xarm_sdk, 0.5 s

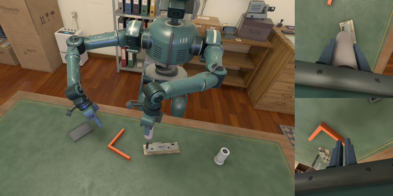R 484 -294 88, 7 49 -87, -78 -52 -36, 6. L 547 -36 203, -2 -3 -100, -98 18 2, 37. Base. Camera 996 1 796, -73 -9 -68, -17 98 6
right.set_servo_cartesian([483.7, -294.2, 88.1, -157.5, 20.3, -48.2])
right.set_gripper_position(46)
left.set_servo_cartesian([547.4, -35.6, 203.4, 179.0, -1.7, -100.1])
left.set_gripper_position(290)
base.move(0.0, 0.0, 0.0)

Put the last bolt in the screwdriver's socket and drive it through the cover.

right.set_servo_cartesian([473.3, -365.7, 52.9, -177.1, 21.4, -86.8])
right.set_gripper_position(62)
left.set_servo_cartesian([547.3, -35.6, 204.8, 179.0, -1.7, -100.1])
left.set_gripper_position(212)
base.move(0.0, 0.1, 0.0)
